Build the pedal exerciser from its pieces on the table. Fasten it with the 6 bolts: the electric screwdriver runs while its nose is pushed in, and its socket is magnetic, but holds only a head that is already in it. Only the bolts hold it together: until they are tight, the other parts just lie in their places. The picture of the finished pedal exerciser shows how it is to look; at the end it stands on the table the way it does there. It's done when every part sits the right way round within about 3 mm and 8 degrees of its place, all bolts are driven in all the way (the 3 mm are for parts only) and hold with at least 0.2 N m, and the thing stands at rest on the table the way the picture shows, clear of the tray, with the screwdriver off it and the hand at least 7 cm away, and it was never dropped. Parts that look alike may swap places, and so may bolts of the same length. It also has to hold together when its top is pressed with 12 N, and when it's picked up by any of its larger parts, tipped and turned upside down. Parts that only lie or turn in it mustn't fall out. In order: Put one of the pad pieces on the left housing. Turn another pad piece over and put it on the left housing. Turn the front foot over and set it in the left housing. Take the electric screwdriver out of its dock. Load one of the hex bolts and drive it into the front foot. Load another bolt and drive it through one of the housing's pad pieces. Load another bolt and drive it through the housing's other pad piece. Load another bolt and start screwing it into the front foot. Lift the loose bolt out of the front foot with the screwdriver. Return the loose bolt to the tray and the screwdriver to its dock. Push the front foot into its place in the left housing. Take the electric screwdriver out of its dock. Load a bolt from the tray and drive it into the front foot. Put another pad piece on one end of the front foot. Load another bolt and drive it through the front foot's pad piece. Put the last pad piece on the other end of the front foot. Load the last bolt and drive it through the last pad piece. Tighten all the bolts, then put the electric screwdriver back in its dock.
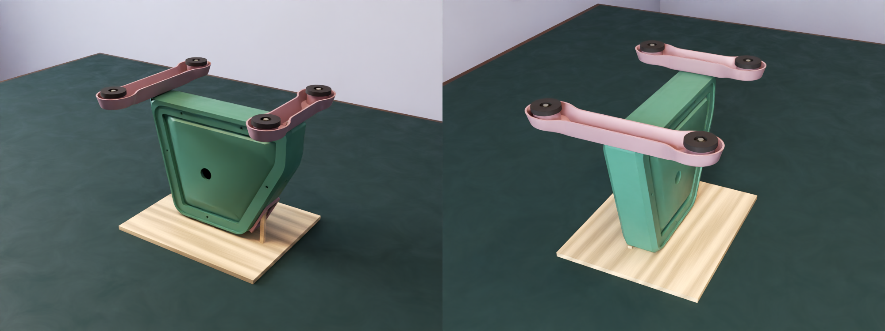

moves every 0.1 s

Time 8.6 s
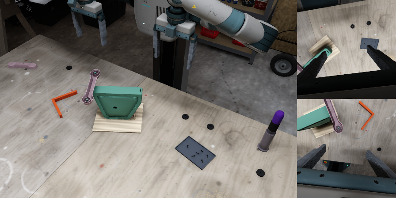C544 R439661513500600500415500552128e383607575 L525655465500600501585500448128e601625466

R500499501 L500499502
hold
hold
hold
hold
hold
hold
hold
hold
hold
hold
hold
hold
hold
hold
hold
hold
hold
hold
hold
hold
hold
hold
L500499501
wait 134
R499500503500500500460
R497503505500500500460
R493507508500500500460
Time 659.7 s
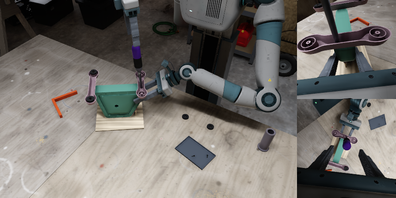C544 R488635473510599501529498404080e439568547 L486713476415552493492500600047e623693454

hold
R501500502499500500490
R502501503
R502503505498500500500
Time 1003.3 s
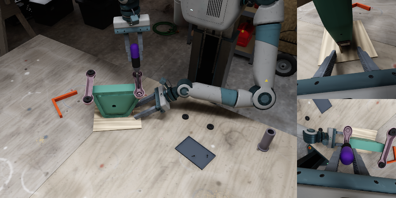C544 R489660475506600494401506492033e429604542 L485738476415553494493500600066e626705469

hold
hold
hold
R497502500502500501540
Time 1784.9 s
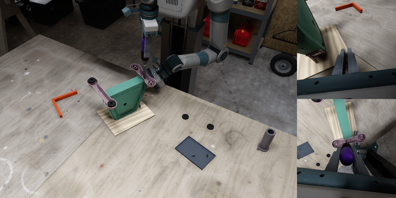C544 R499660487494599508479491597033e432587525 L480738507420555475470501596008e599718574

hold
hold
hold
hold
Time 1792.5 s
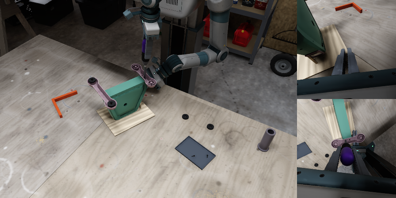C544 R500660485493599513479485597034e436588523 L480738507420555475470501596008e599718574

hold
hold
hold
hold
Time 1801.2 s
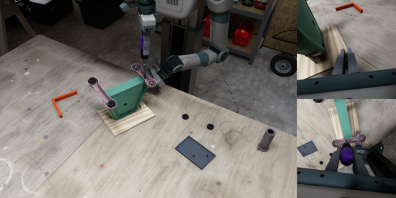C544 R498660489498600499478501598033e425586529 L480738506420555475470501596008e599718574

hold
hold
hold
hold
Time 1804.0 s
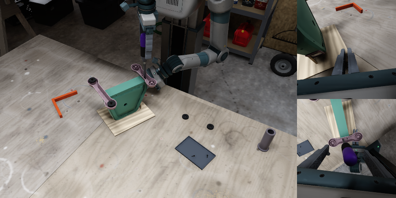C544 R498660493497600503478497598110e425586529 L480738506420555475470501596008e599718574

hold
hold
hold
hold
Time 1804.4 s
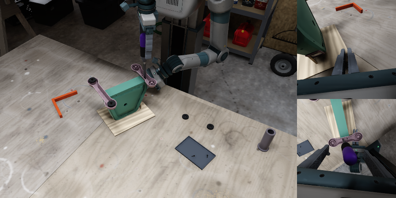C544 R498660493497600503478497598110e425586529 L480738506420555475470501596008e599718574

hold
hold
hold
hold
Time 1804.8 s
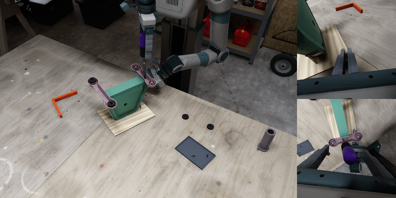C544 R498660493497600503478497598110e425586529 L480738506420555475470501596008e599718574

hold
hold
hold
hold
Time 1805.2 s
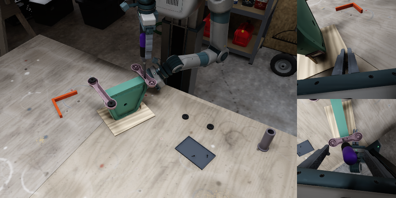C544 R498660493497600503478497598110e425586529 L480738506420555475470501596008e599718574

hold
hold
hold
hold
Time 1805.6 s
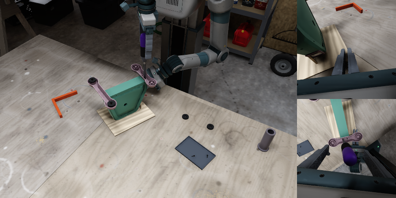C544 R498660493497600503478497598110e425586529 L480738506420555475470501596008e599718574

hold
hold
hold
hold
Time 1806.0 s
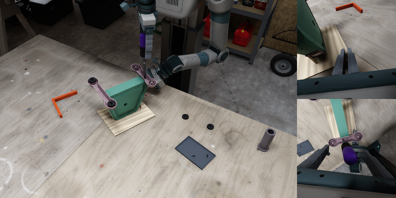C544 R498660493497600503478497598110e425586529 L480738506420555475470501596008e599718574

hold
hold
hold
hold
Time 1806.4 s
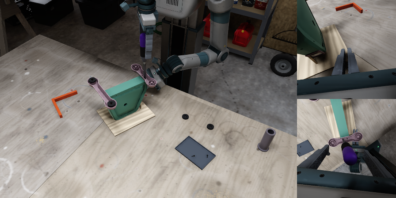C544 R498660493497600503478497598110e425586529 L480738506420555475470501596008e599718574

hold
hold
hold
hold
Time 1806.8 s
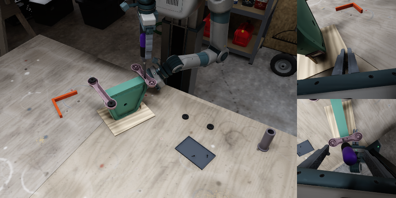C544 R498660493497600503478497598110e425586529 L480738506420555475470501596008e599718574

hold
hold
hold
hold
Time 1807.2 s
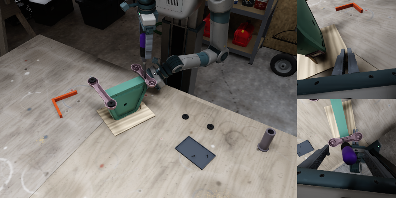C544 R498660493497600503478497598110e425586529 L480738506420555475470501596008e599718574

hold
hold
hold
hold
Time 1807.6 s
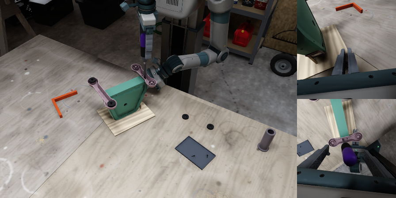C544 R498660493497600503478497598110e425586529 L480738506420555475470501596008e599718574

hold
hold
hold
hold
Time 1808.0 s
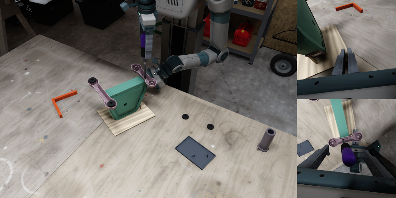C544 R498660493497600503478497598110e425586529 L480738506420555475470501596008e599718574

hold
hold
hold
hold
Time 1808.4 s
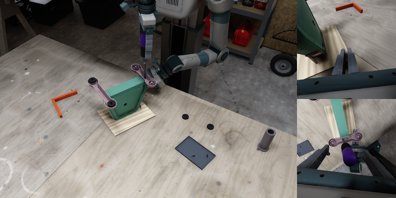C544 R498660493497600503478497598110e425586529 L480738506420555475470501596008e599718574

hold
hold
hold
hold
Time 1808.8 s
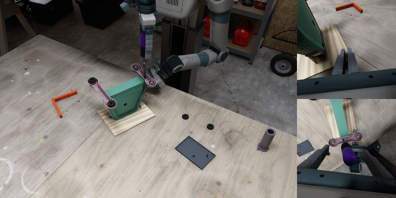C544 R498660493497600503478497598110e425586529 L480738506420555475470501596008e599718574

hold
hold
hold
hold
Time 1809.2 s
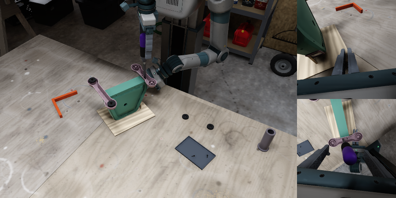C544 R498660493497600503478497598110e425586529 L480738506420555475470501596008e599718574

hold
hold
hold
hold
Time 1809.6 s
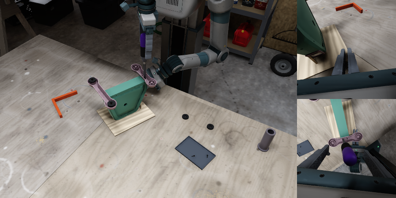C544 R498660493497600503478497598110e425586529 L480738506420555475470501596008e599718574

hold
hold
hold
hold
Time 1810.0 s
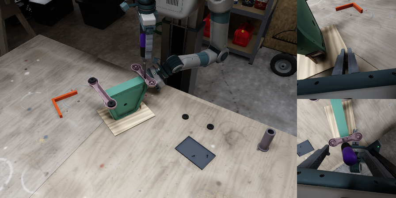C544 R498660493497600503478497598110e425586529 L480738506420555475470501596008e599718574

hold
hold
hold
hold
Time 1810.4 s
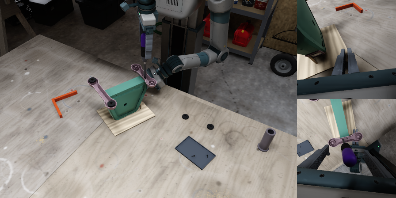C544 R498660493497600503478497598110e425586529 L480738506420555475470501596008e599718574

hold
hold
hold
hold
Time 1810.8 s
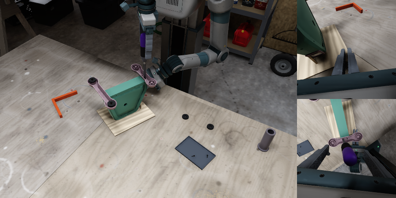C544 R498660493497600503478497598110e425586529 L480738506420555475470501596008e599718574

hold
hold
hold
hold
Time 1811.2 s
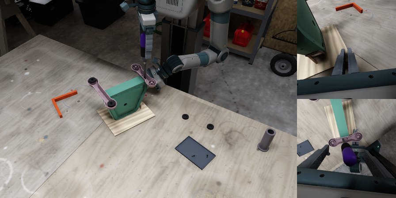C544 R498660493497600503478497598110e425586529 L480738506420555475470501596008e599718574

hold
hold
hold
hold
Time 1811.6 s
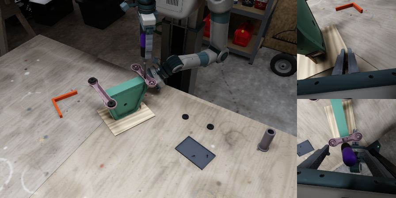C544 R498660493497600503478497598110e425586529 L480738506420555475470501596008e599718574

hold
hold
hold
hold
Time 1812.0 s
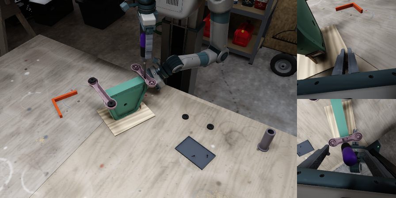C544 R498660493497600503478497598110e425586529 L480738506420555475470501596008e599718574

hold
hold
hold
hold
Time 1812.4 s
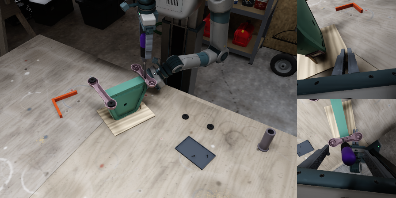C544 R498660493497600503478497598110e425586529 L480738506420555475470501596008e599718574

hold
hold
hold
hold
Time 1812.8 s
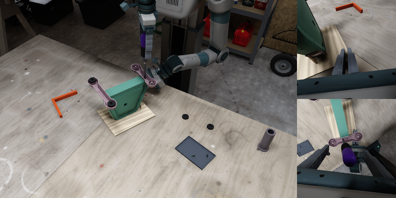C544 R498660493497600503478497598110e425586529 L480738506420555475470501596008e599718574

hold
hold
hold
hold
